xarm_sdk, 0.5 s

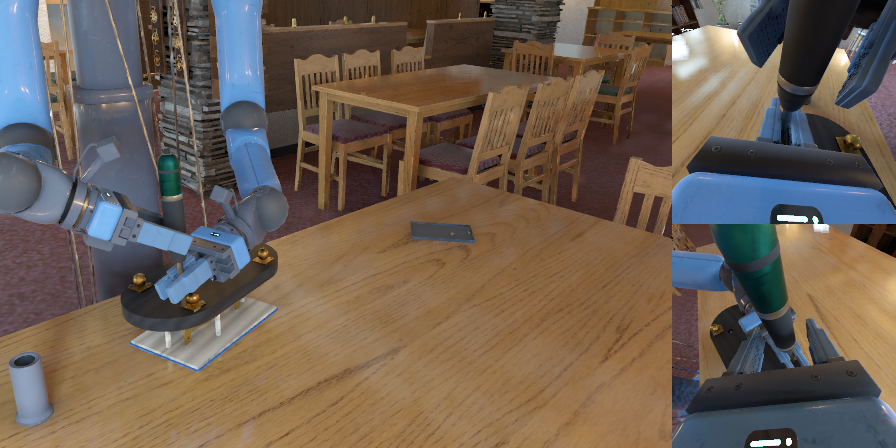R 513 -112 216, 16 87 -46, 99 -14 7, 60. L 525 -130 139, 32 -90 -28, -95 -32 -8, 14. Base. Camera 1291 -403 573, -74 55 -38, 58 81 3
right.set_servo_cartesian([512.5, -111.9, 216.2, 171.1, -62.2, 89.6])
right.set_gripper_position(538)
left.set_servo_cartesian([525.0, -129.6, 138.9, -164.3, -73.1, -86.6])
left.set_gripper_position(125)
base.move(0.0, 0.0, 0.0)

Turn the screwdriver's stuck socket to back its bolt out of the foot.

right.set_servo_cartesian([512.1, -111.5, 216.4, 171.0, -62.1, 89.7])
left.set_servo_cartesian([525.3, -127.2, 137.6, -163.9, -73.0, -78.0])
left.set_gripper_position(2)
